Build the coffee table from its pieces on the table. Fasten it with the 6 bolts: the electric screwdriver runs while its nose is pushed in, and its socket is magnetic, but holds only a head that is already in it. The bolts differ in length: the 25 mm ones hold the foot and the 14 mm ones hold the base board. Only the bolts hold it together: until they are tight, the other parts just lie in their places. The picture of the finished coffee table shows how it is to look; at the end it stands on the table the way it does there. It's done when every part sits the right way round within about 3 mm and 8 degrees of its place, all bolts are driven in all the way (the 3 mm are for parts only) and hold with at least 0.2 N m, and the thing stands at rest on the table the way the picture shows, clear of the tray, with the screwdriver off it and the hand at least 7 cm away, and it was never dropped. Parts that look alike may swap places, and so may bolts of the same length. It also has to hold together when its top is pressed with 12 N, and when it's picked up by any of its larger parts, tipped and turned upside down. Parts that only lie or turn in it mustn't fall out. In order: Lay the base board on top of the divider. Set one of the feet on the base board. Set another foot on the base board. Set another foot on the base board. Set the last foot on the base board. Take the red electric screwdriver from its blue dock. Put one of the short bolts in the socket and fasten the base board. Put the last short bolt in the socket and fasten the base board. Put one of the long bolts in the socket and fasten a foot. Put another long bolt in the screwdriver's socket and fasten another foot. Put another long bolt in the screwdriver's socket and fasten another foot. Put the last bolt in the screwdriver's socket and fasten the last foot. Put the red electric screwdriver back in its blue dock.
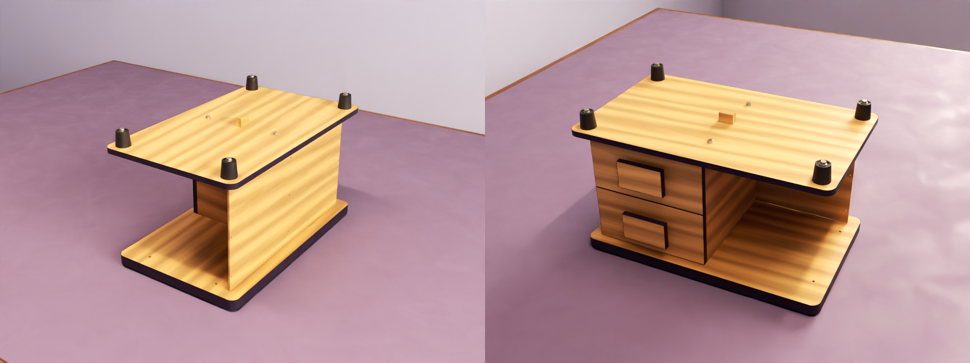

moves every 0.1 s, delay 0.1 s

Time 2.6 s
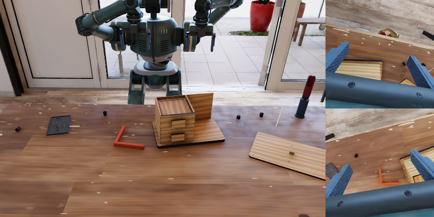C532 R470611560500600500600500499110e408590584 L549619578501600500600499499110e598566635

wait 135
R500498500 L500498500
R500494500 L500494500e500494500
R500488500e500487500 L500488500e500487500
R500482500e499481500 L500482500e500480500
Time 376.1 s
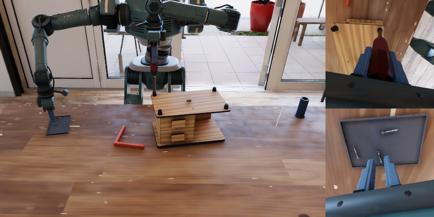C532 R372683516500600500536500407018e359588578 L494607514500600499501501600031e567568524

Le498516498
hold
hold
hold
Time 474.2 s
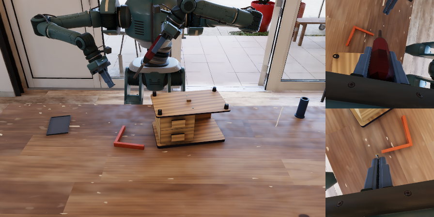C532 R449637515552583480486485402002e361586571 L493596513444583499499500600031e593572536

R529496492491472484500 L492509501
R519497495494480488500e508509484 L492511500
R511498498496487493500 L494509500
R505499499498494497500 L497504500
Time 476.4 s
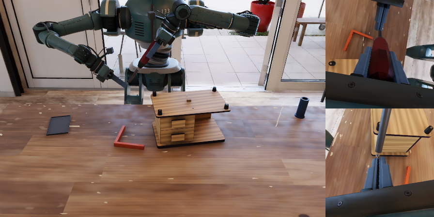C532 R463635512576564500526469409002e365592562 L488601513442582500501500600031e590575533

R502497500
R502496500
R502496501
R503495502
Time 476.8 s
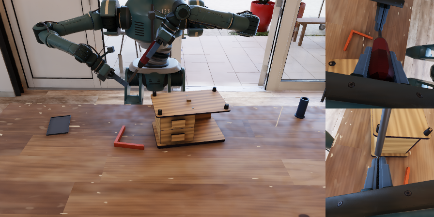C532 R464634512576565499526469409002e366592561 L488600513442582501501500600031e590575533

R500500500
R499501500
hold
L500499500
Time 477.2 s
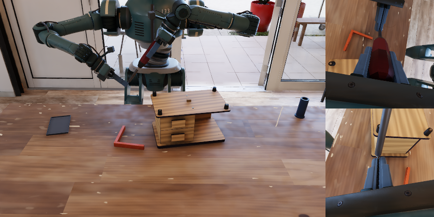C532 R464634512576565499526469409002e366592561 L488601513442582501501500600031e590575533

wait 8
R501500501
R501499501502501500500
R501499501504503500500
R501499501507506500500
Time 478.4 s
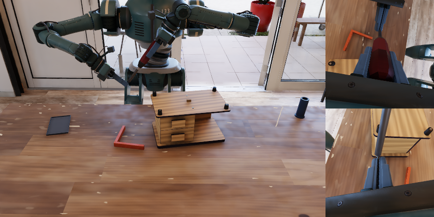C532 R464634512576565500525470408002e366592561 L488600513442582501501500600031e590575533

R501500501510509499500
R501500501512510499500
R501500502511509500500 L499500500498503501500
R500500502508506500500 L500500500487518501500
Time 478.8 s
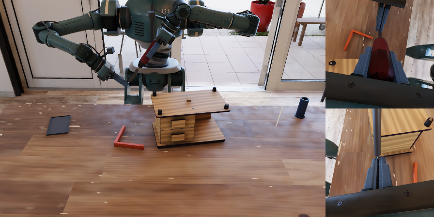C532 R464634513576565500513484402002e365592561 L488600513443582500501501600031e590575533

R500500501505504500500 L500500499476535501500
R500500501504503500500 L500499499470543501500
R500500501503503500500 L499498499468544501500
R499500501503503499500 L499499500468545501500
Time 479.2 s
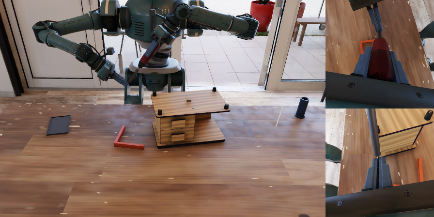C532 R464634513576565500507492401001e365591561 L488600513443582500548533581031e589578532

R499500501504503500500 L499499499468545501500e497505498
R500500501505504500500 L500499499469544501500
R500500501505504500500 L500498499470541500500
R500500501 L500499500481526500500
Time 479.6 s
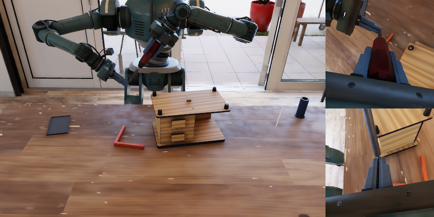C532 R464634514576564500501498400002e365590562 L488600513442582500581557515031e588581532

L500499499492510500500
R500500501500500500500
hold
L500499500
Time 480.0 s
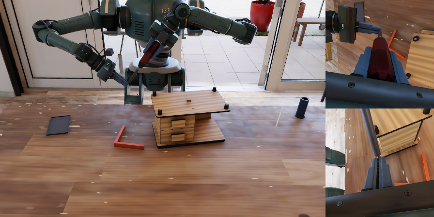C532 R464634514576564499500500400002e365590562 L488600513442582500581558495031e587582531

hold
R500500500
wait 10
R500500501500500500516
hold
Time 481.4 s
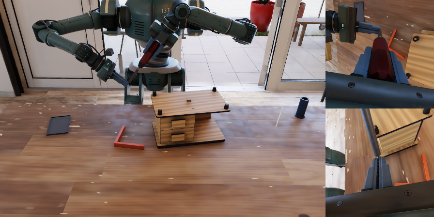C532 R464634514576564499500500400002e365590562 L488600513442582500582558496031e587582531

hold
hold
L500499500504495500500
L500499500514482500500
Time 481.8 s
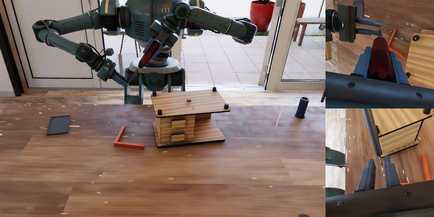C532 R464634514576564500500500400018e365590562 L488600512443582499582557496031e587582531

L502497501522470500500
L508490501525465500500
R500500500 L513483501525464500500
L516479501525464500500e512483509
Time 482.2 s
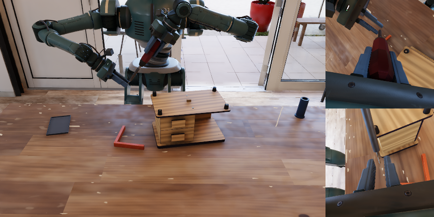C532 R464634514577564500500500400018e365590562 L490598513443582500572550548031e589580532

R498499500500500501500 L519481500524466498500
R493495500500499502500 L527487500523469495500
R484489499500498504500 L534493500523471492500
R473482497500497508500 L537494500522471489500
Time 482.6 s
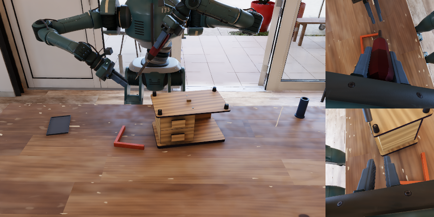C532 R462633514575566500501500400018e365589562 L500591513446584502540523589031e594574536

R463479497500497510500 L537495500517477488500
R457480499500496512500 L537495500507492489500
R455484501499495513500 L537496501500505490500
R455488501499495514500 L537496503498510491500
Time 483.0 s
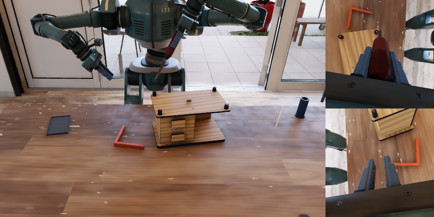C532 R446624513564577503506500400018e362585567 L516590513459591508519500598031e599570541

R454493500499495514500 L536497504497510491500
R454500500499495514500 L536498504497510490500e510495512
R456507499499495513500 L536499504496510490500
R462511498499496511500 L536499505496510491500
